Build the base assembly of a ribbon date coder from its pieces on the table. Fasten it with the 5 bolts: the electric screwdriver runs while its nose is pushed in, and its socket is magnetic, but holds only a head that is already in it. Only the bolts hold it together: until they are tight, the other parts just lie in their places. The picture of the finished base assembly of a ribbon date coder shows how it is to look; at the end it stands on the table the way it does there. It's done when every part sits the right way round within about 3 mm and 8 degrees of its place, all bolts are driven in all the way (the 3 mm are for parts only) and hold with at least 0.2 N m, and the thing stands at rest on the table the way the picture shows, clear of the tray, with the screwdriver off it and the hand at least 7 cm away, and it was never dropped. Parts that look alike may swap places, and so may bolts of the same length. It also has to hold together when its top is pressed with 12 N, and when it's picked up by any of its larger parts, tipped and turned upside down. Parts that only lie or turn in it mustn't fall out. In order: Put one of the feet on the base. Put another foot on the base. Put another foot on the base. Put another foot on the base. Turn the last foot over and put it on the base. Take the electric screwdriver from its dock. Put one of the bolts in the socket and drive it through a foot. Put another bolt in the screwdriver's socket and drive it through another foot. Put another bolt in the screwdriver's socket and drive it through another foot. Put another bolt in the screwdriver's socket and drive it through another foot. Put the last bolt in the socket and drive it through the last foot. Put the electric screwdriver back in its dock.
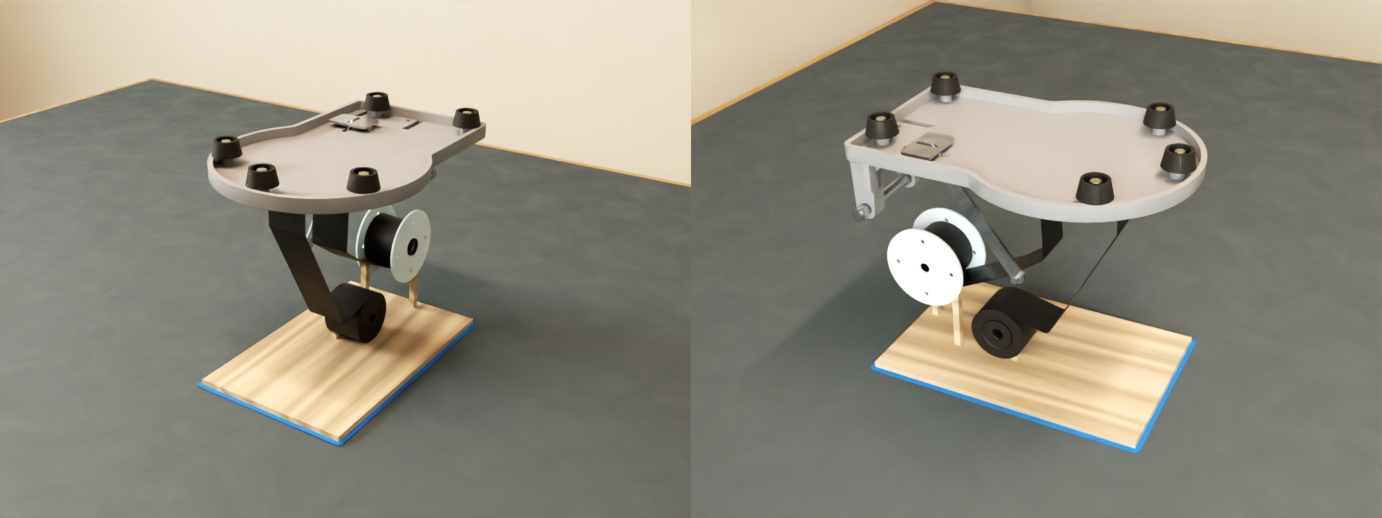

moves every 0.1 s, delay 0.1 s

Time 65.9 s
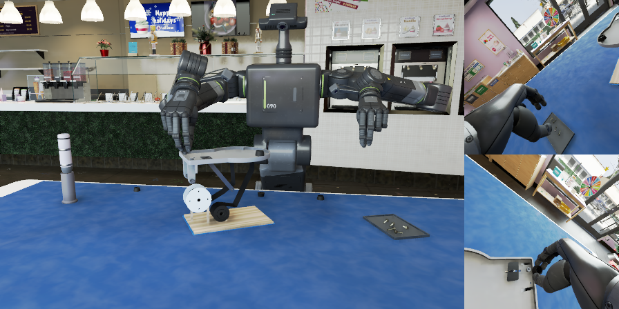C511 R471538477504600502478503402013t515530624i524558626m506559625r490543557l478541552e452524568 L590544504495596472521528594036t515479625i524428626m506428625r490460566l479461560e672516572

R506507499
R503506500
R501505501
R500504501
R499503501
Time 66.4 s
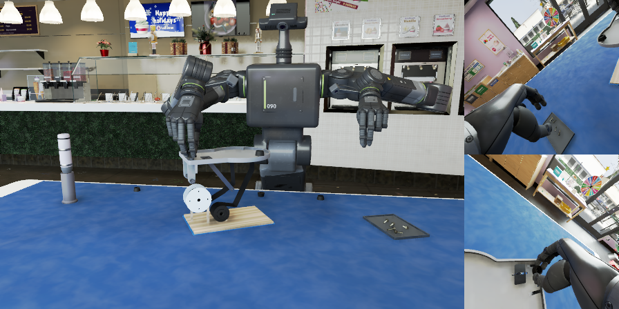C511 R473542476504600502478503403013t515530624i524558626m506559625r490543557l478541552e454526567 L590544504495596472521528594036t515479625i524428626m506428625r490460566l479461560e672516572

R499501501
hold
hold
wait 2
Rt500508498
hold
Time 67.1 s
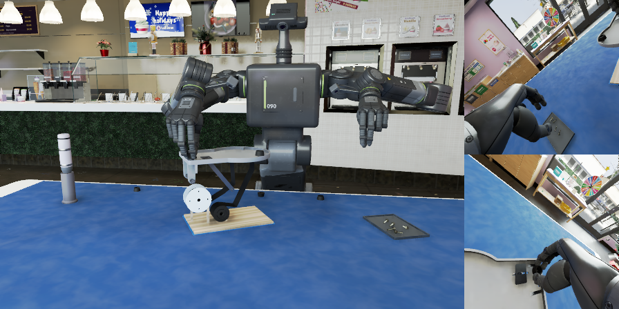C511 R473543476504600502478503403013t515530624i524558626m506559625r490543557l478541552e454526567 L590544504495596472521528594036t515479625i524428626m506428625r490460566l479461560e672516572

hold
Rt501508498
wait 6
Rt501506499i499495499
Rt500502500i500498500m500499500
Rt500499500i500501500m500501500
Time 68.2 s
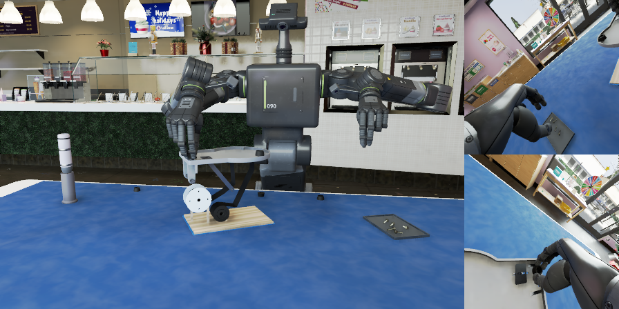C511 R473543476504600502478503403014t515530625i524558626m506559625r490543557l478541552e454526567 L590544504495596472521528594036t515479625i524428626m506428625r490460566l479461560e672516572

Rm500502500
Rt500499500i500502500m500502500
Rt500498500i500503500m500503500
Rt500495500i500507500m500506500r500500501l500500501
Rt500490499i500513499m500513500r500500502l501498503
Rt500493499i500510499m500513500r500497504l501497503
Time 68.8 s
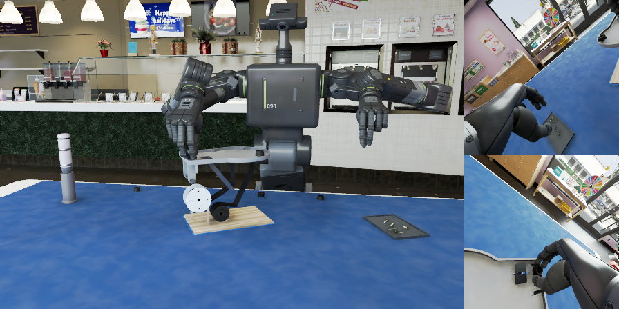C511 R473543476504600502478503403021t515526625i524562626m506562625r490543557l478541552e454526567 L590544504495596472521528594036t515479625i524428626m506428625r490460566l479461560e672516572

Rt500497500m500511500r500498504l501498503
Rt500501500i500504500m500503500r500500502
Ri500501500m500499500r500500502l500500502
Rm500497500r500500502
Rl500500502
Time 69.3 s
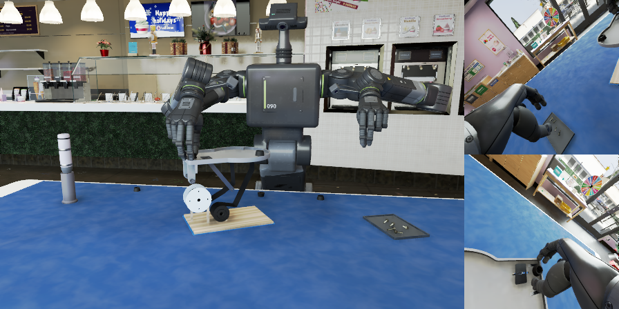C511 R473543476504600502478503403037t515521624i524573625m506574625r490541562l479538557e454526568 L590544504495596472521528594036t515479625i524428626m506428625r490460566l479461560e672516572

Rr500500502
Rr500500502
Rr500500502l500501501
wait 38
R500497501
R500494501
R499487503
R497479505500501500500
